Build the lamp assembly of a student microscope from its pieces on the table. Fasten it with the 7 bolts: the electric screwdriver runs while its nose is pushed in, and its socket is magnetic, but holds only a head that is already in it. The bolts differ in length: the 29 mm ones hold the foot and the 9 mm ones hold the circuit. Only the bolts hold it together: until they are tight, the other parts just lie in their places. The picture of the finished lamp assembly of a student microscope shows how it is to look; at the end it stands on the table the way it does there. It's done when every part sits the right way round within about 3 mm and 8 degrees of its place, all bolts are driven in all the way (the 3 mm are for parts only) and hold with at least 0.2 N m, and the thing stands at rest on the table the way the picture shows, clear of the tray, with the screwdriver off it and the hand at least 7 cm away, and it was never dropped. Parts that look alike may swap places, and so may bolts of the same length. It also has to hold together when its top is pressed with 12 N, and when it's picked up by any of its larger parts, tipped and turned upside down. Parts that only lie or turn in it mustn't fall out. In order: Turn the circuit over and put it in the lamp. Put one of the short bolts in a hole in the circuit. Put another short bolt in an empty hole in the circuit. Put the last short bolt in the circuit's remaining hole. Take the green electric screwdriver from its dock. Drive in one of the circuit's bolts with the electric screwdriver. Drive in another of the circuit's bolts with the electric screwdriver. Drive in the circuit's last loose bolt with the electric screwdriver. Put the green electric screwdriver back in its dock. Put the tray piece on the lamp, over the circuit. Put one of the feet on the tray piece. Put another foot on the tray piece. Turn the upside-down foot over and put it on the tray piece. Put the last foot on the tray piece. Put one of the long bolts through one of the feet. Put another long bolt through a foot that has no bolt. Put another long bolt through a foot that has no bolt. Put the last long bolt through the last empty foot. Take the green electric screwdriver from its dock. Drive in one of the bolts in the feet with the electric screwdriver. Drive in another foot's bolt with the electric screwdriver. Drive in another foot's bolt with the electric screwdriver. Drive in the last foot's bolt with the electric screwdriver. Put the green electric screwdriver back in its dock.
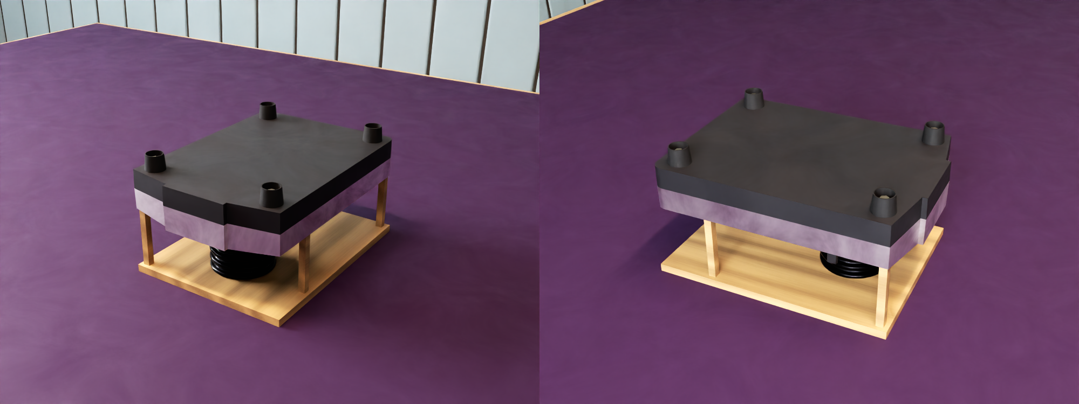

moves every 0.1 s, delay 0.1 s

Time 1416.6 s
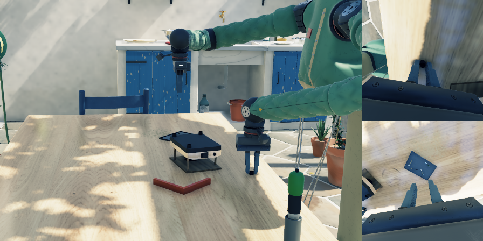C514 R498600787500600499490501600029e537554907 L562648670500600500400500497017e641553580

hold
L500499501500500500497
hold
hold
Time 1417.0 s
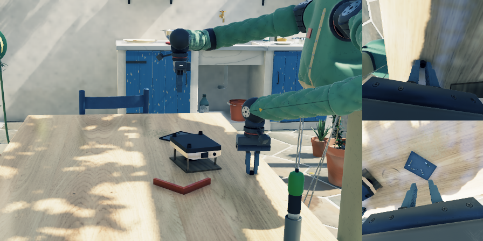C514 R498600787500600499490501600029e537554907 L562648669500600500400500497014e641553580

hold
L501498501
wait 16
L501498501
L501496501
L500492501
L500489501
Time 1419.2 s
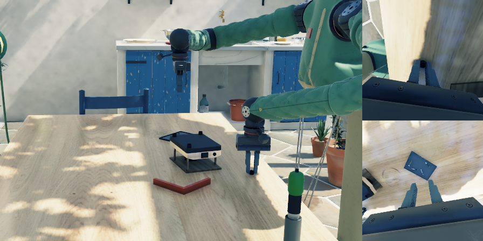C514 R498600787500600499490501600029e537554907 L562648670500600500400500497014e642553580

L500486501
L498482501
L495477503
L491473506
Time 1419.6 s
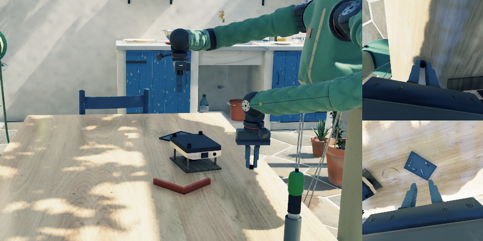C514 R498600787500600499490501600029e537554907 L561642670500600500400500497014e642551580

L485469509
L480467510
L476468511
L473471513e468504506
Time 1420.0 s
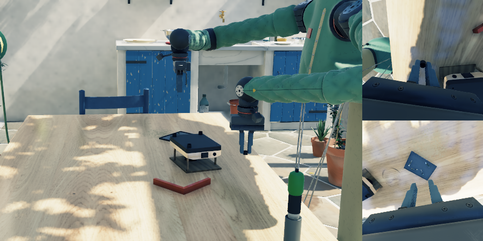C514 R498600787500600499490501600029e537554907 L555629673500600500400500497014e637550580

Re497498497 L471477514
L468484515
L469492514
L474498513
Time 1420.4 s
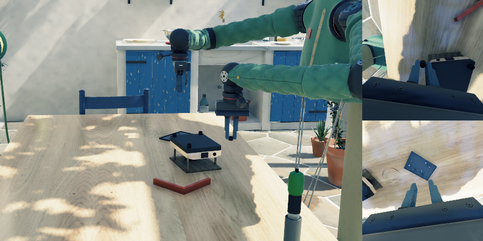C514 R498600787500600499490501600029e537553907 L542620679500600500400500497014e624552584

L482501510
L488503506
L495502504
L499500502
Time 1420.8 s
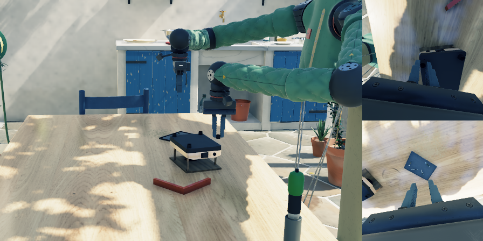C514 R498600787500600499490501600029e537553907 L533621683500600500400500497014e615556588

hold
hold
hold
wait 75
L501500501
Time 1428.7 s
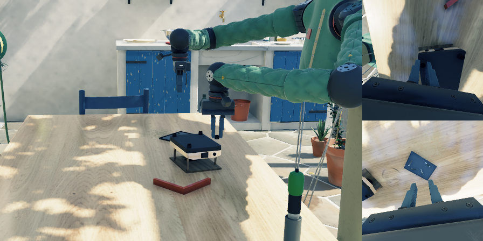C514 R498600787500600499490501600029e537553907 L532621683500600500400500497014e614557588

L501501501
L501504501
L500507501
L500508501
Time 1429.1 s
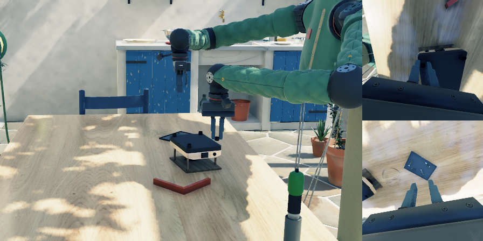C514 R498600787500600499490501600029e537553907 L532623683500600500400500497014e615557588

L501507501
L501505502
L501503502
L501501501
